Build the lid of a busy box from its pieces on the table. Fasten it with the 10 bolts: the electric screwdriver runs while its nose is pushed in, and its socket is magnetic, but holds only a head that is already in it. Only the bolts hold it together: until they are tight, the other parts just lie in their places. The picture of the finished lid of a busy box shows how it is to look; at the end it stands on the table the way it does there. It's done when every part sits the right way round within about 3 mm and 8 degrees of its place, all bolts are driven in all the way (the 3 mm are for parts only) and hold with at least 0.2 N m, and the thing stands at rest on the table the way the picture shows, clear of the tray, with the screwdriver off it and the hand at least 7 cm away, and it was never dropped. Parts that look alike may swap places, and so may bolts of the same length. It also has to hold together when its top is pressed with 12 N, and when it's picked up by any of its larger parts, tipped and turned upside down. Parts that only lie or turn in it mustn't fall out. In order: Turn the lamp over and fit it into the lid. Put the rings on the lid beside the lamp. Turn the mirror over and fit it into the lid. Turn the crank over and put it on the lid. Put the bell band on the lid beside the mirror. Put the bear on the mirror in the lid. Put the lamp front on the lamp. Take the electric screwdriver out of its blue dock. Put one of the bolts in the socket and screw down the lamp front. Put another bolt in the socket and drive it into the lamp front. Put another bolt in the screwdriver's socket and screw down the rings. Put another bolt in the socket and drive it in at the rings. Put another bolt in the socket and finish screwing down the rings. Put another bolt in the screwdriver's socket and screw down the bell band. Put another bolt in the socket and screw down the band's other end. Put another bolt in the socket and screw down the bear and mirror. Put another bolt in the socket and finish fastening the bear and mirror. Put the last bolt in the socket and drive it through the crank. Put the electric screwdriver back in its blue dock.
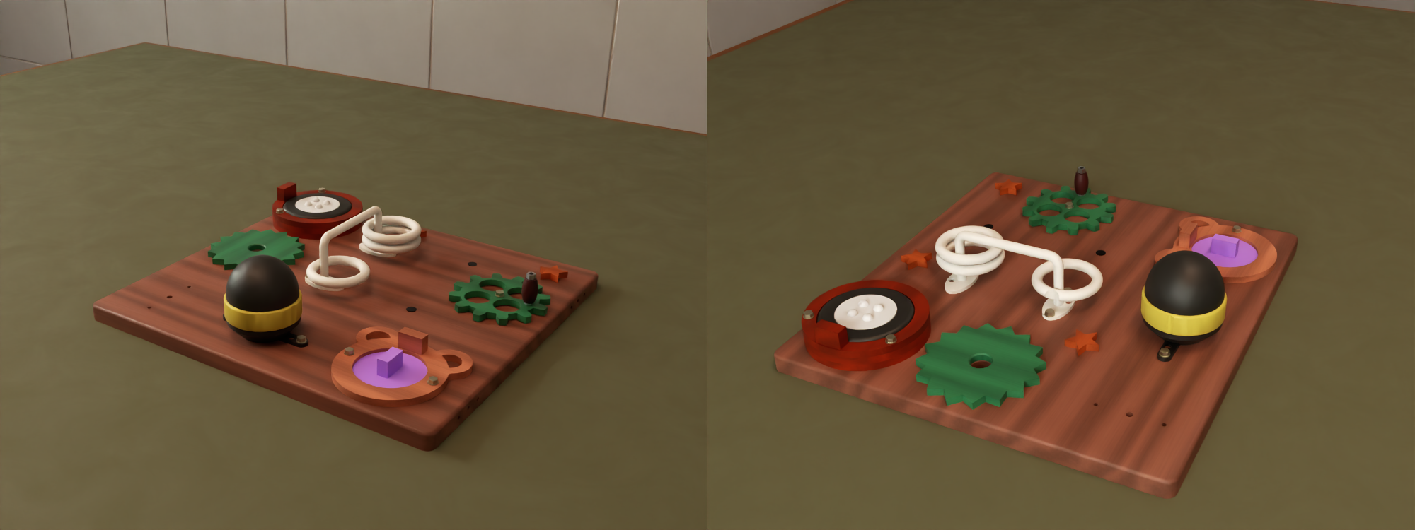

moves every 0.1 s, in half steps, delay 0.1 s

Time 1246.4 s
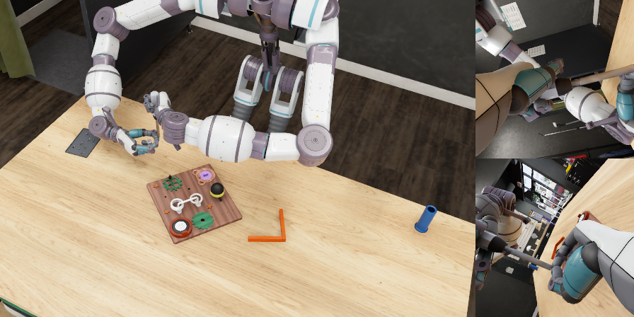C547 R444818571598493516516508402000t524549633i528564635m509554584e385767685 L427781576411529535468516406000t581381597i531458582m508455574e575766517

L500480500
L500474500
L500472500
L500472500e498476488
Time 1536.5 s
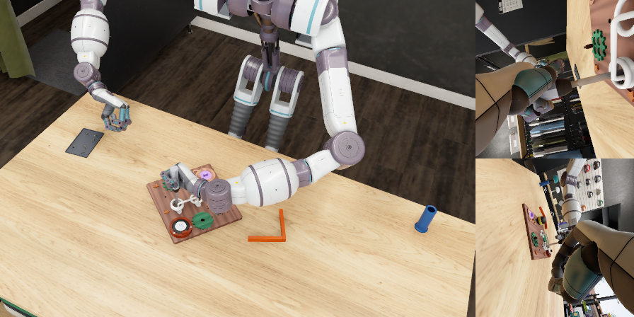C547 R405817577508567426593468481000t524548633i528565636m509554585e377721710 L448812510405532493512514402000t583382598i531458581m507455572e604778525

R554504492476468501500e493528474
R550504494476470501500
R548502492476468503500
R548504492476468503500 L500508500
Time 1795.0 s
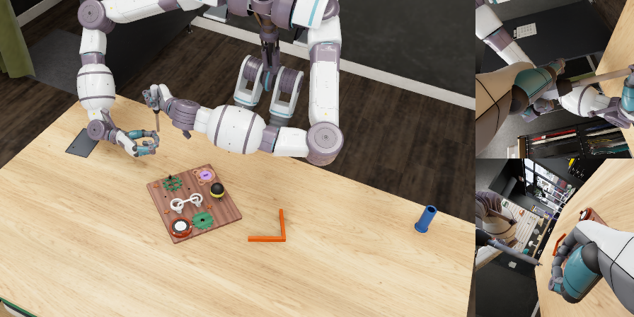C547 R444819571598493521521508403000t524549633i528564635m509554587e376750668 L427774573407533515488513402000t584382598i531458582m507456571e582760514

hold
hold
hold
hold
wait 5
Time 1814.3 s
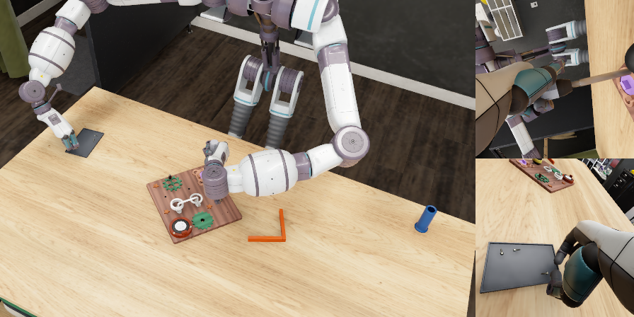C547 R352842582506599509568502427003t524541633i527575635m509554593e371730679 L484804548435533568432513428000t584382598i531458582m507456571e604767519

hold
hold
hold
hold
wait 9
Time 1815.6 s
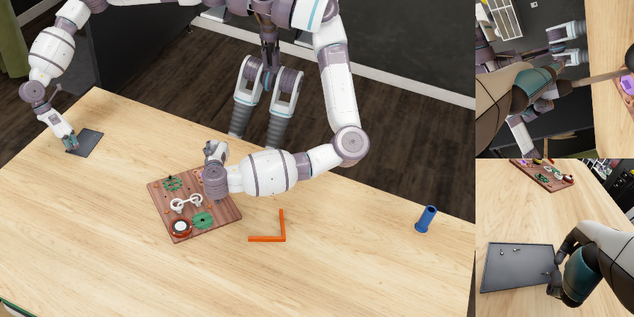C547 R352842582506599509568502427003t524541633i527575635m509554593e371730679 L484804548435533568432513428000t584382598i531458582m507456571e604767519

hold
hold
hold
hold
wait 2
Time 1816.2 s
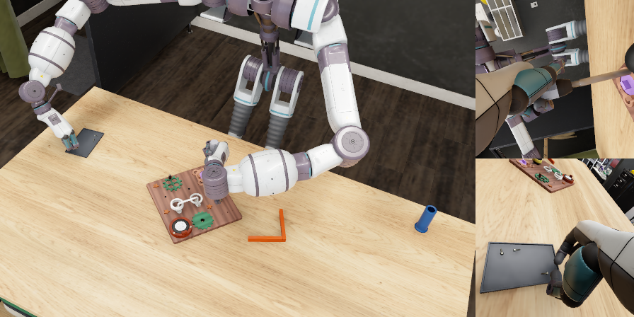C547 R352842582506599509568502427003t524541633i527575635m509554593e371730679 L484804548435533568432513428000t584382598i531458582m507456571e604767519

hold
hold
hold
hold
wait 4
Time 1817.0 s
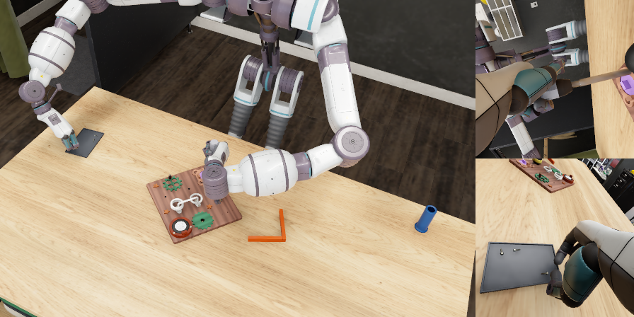C547 R352842582506599509568502427003t524541633i527575635m509554593e371730679 L484804548435533568432513428000t584382598i531458582m507456571e604767519

hold
hold
hold
hold
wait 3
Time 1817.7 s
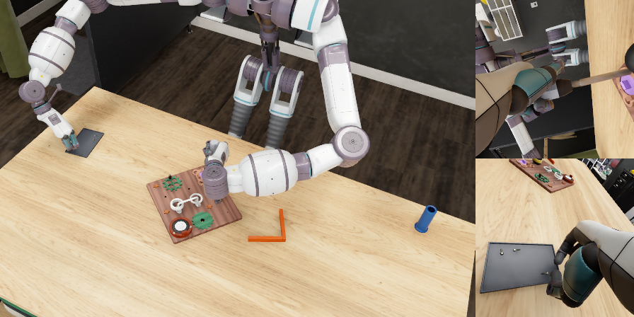C547 R352842582506599509568502427003t524541633i527575635m509554593e371730679 L484804548435533568432513428000t584382598i531458582m507456571e604767519

hold
hold
hold
hold
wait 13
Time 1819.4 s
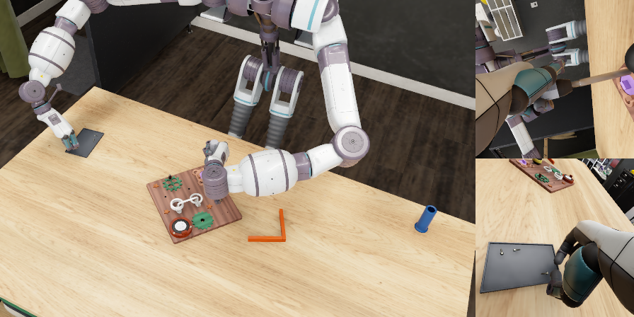C547 R352842582506599509568502427003t524541633i527575635m509554593e371730679 L484804548435533568432513428000t584382598i531458582m507456571e604767519

hold
hold
hold
hold
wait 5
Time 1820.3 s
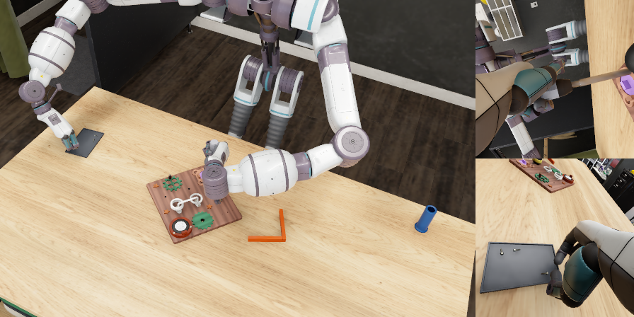C547 R352842582506599509568502427003t524541633i527575635m509554593e371730679 L484804548435533568432513428000t584382598i531458582m507456571e604767519

hold
L500500502498500498500
L500502502496500498500
L500508504492500498500
L498514504492500498500
L498518502494500498500
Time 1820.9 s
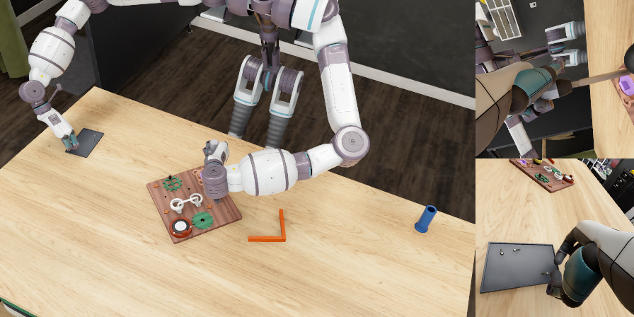C547 R352842582506599509568502427003t524541633i527575635m509554593e371730679 L484805548435536567432511428000t584382598i531458582m507456571e604767519

L500520500
L500518500
L500514500
hold
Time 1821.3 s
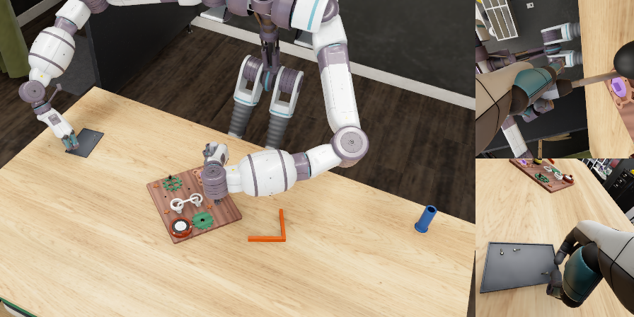C547 R352842582506599509568502427003t524541633i527575635m509554593e371730679 L484809548435537566432510428000t584382598i531458582m507456571e604768519

hold
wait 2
L500500500
L500500502
hold
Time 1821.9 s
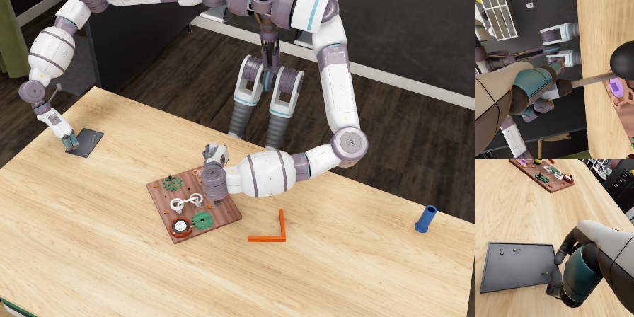C547 R352842582506599509568502427003t524541633i527575635m509554593e371730679 L484810548435537566432510428000t584382598i531458582m507456571e604768519

L500500502
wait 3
L500500500
hold
hold
L500500500
L500502500
hold
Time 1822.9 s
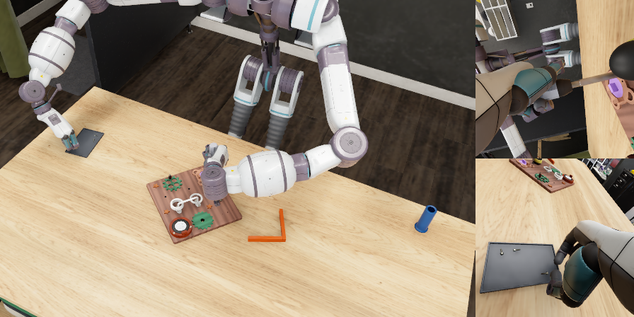C547 R352842582506599509568502427003t524541633i527575635m509554593e371730679 L484810549435537566432510428000t584382598i531458582m507456571e604768520

hold
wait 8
L500502500
L500504500e500496496
L500504500
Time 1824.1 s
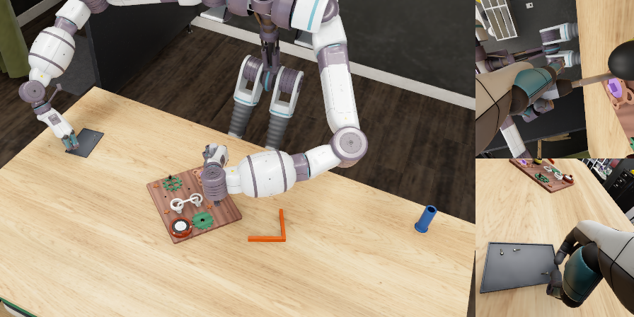C547 R352842582506599509568502427003t524541633i527575635m509554593e371730679 L484811549435537566432510428000t584382598i531458582m507456571e604769520

L500504498
L500504500
R500500500 L500506502
hold
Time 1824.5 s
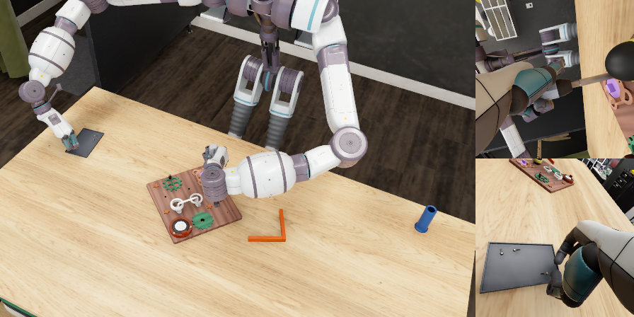C547 R352842582506599509568502427003t524541633i527575635m509554593e371730679 L484811548435537566432510428000t584382598i531458582m507456571e603768519

L500506500
hold
hold
hold
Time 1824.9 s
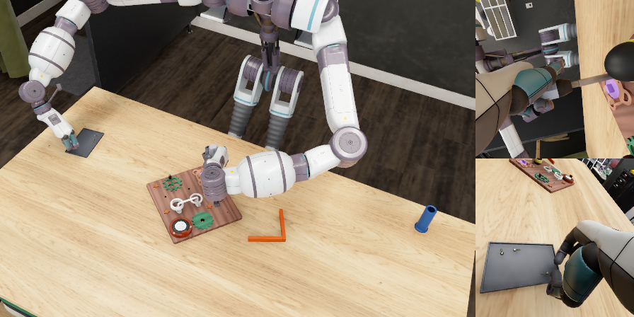C547 R352842582506599509568502427003t524541633i527575635m509554593e371731679 L484812549435538566432510428000t584382598i531458582m507456571e603768519

L502504498
hold
hold
hold
L500506500
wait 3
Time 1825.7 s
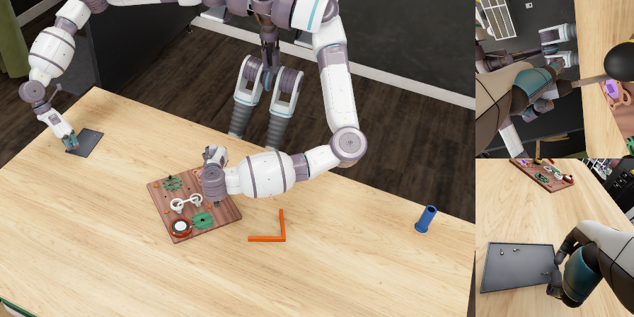C547 R352842582506599509568502427003t524541633i527575635m509554593e371731679 L484812549435538566432510428000t584382598i531458582m507456571e603768519

hold
L500506500
hold
L500506500
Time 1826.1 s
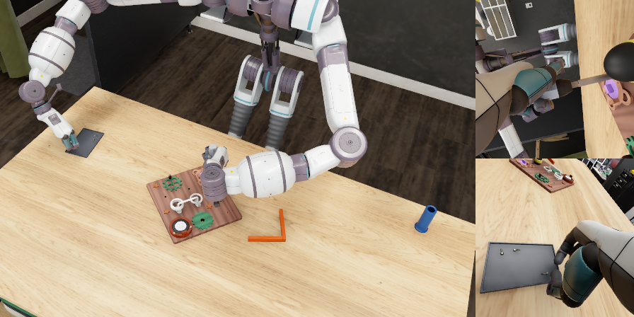C547 R352842582506599509568502427003t524541633i527575635m509554593e371731679 L484812549435539566432510427000t584382598i531458582m507456571e603768519

hold
hold
L502506500
hold
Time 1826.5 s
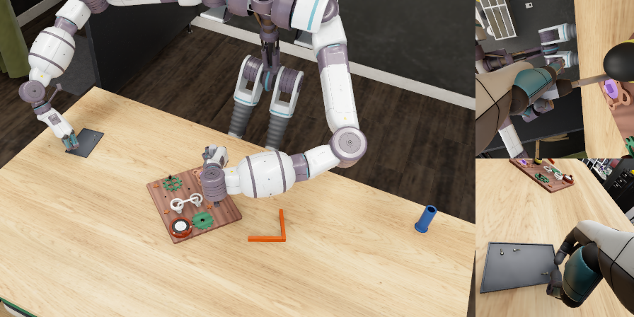C547 R352842582506599509568502427003t524541633i527575635m509554593e371731679 L484812549435539566432510427000t584382598i531458582m507456571e603768519

hold
hold
L500506498
hold
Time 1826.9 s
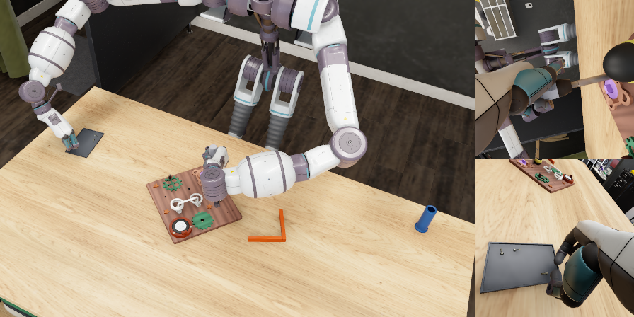C547 R352842582506599509568502427003t524541633i527575635m509554593e371731679 L484813549435539566432510427000t584382598i531458582m507456571e603768519

hold
L500508500
hold
hold
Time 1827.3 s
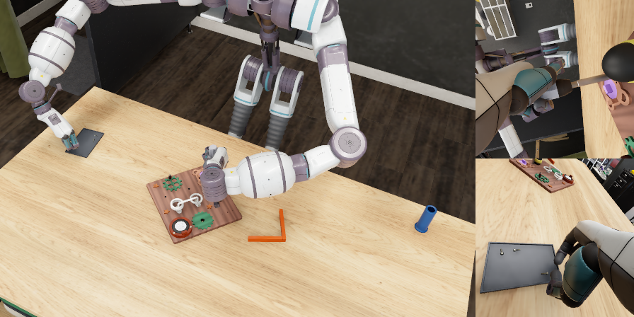C547 R352842582506599509568502427003t524541633i527575635m509554593e371731679 L484813549435539566432510427000t584382598i531458582m507456570e603769519

hold
hold
hold
hold
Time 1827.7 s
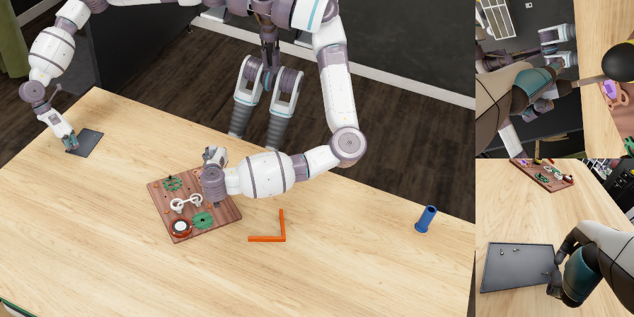C547 R352842582506599509568502427003t524541633i527575635m509554593e371731679 L484813549436539566432510427000t584382598i531458582m507456570e603769519

hold
L500508500
hold
hold
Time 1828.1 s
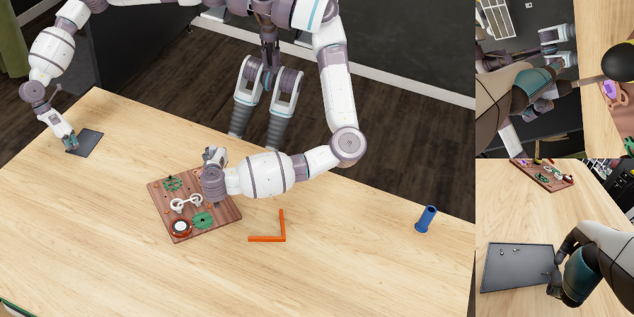C547 R352842582506599509568502427003t524541633i527575635m509554593e371731679 L484813549436539566432510427000t584382598i531458582m507456570e603769519

hold
L502508498
hold
hold
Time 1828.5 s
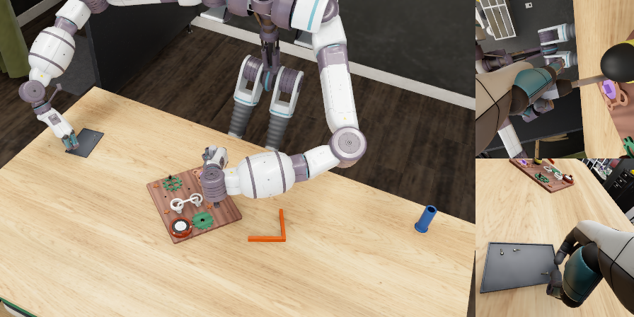C547 R352842582506599509568502427003t524541633i527575635m509554593e371731679 L484813548436539566432510427000t584382598i531458582m507456570e603769519

hold
hold
hold
hold
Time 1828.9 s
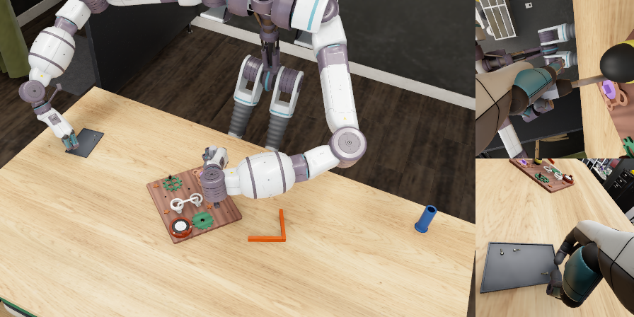C547 R352842582506599509568502427003t524541633i527575635m509554593e371731679 L484814548435539566432510427000t584382598i531458582m507456570e603769519

L500508500
hold
hold
hold
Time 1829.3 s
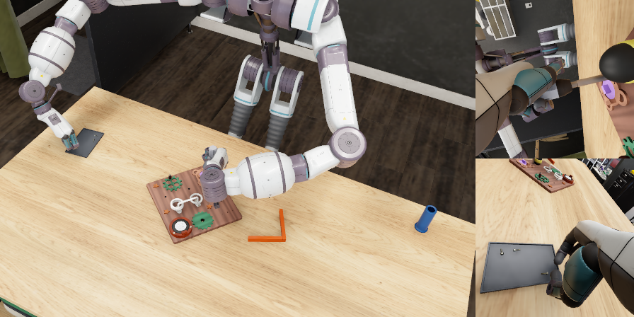C547 R352842582506599509568502427003t524541633i527575635m509554593e371731679 L484814548435539566432510427000t583382598i531458581m507456570e603769519

L502506500502500502500
hold
hold
hold
hold
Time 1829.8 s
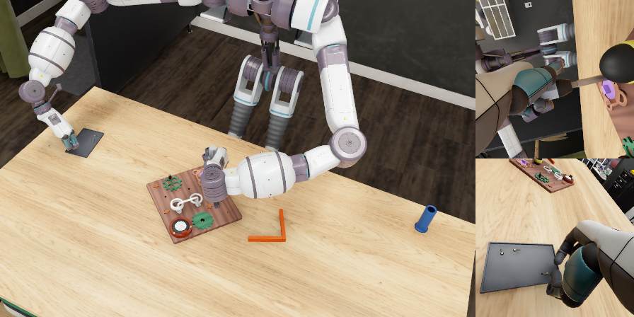C547 R352842582506599509568502427003t524541633i527575635m509554593e371731679 L484814549435539566432510427000t584382598i531458582m507456570e603769519

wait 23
L500502500
L498496500
L490502512490500494500
L479514527479500483500
L473522535471500477500
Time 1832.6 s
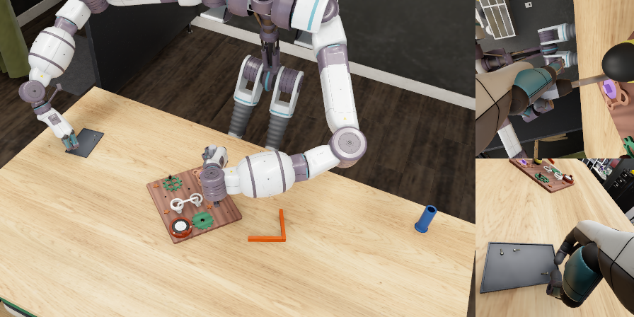C547 R352842582506599509568502427003t524541633i527575635m509554593e371731679 L482814550437544564432509427000t584382598i531458582m507456570e601767518

L473528533469500475500
L475532533467500475500
L477534533469500477500
L485522522478500485500
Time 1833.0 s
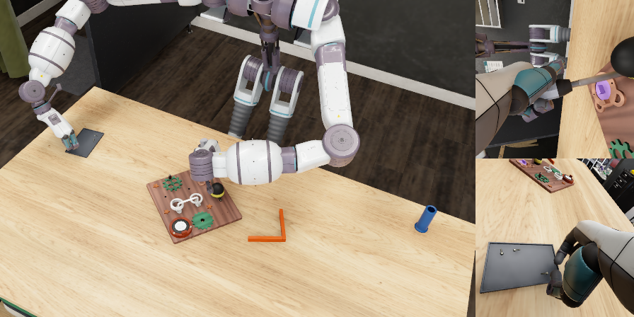C547 R352842582506599509568502427003t524541633i527575635m509554593e371731679 L477821557447568551433504425000t584382598i531458582m507456571e592762515

hold
L500496498
L502492498
L502490500
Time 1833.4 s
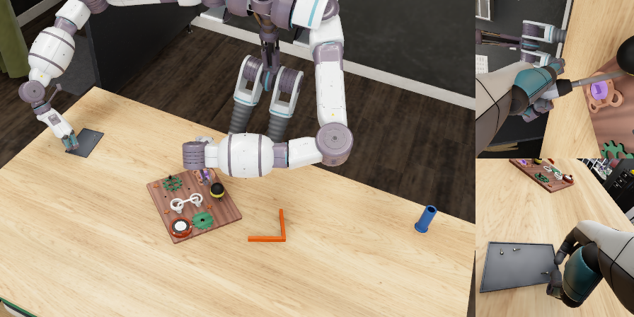C547 R352842582506599509568502427003t524541633i527575635m509554593e371731679 L476823558450573546434502425000t584382598i531458582m507456571e591761514

L500490502
hold
hold
L502500500
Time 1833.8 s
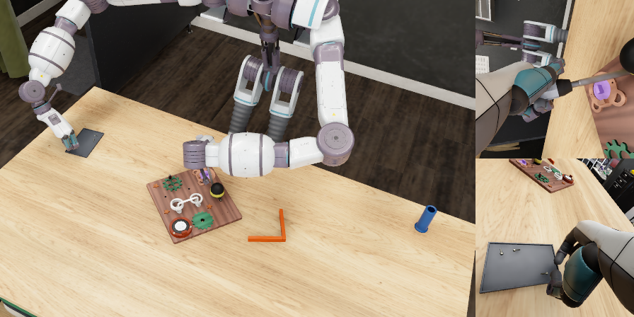C547 R352842582506599509568502427003t524541633i527575635m509554593e371731679 L476821558450573547434502425000t584382598i531458582m507456571e591761514

hold
hold
hold
hold
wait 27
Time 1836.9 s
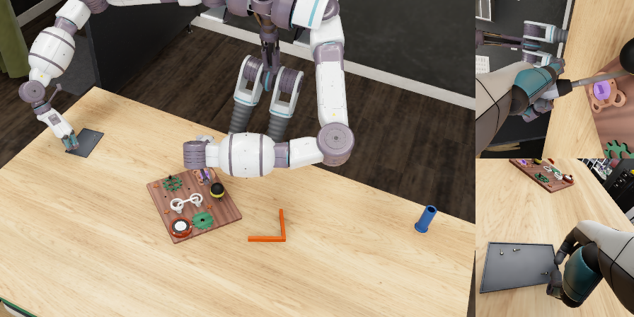C547 R352842582506599509568502427003t524541633i527575635m509554593e371731679 L476821558450573547434502425000t584382598i531458582m507456571e591761514

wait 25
R500502502
R500506504498500498500
R502512508496500496500
R502516512494500494500
R502518510494500496500 L500498500
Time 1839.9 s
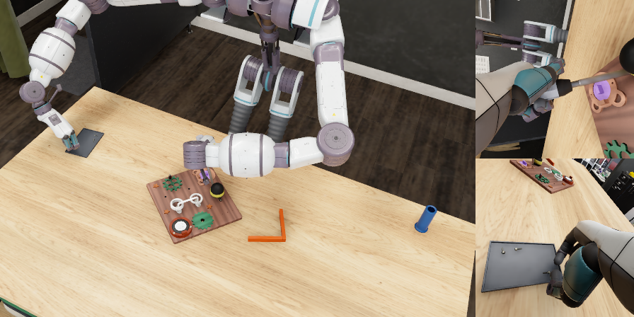C547 R352844583509599507568499427003t524541633i527575635m509554593e372732679 L476821558450573547434502425000t584382598i531458582m507456571e591761514

R502516508
R502512502
R500512500
hold
